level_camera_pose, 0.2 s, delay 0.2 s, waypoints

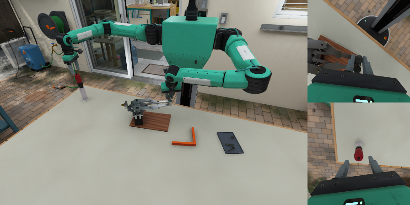R -560 499 1040, 0 100 1, -11 1 -99, 62. L 82 597 836, -3 94 34, 99 -1 12, 24. Base. Camera 1510, -2 61 79, 100 3 0
R360625510500600501489501401062 L520649459497594534599499512024 B500500500

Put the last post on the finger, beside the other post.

L521650458497594534599499512014
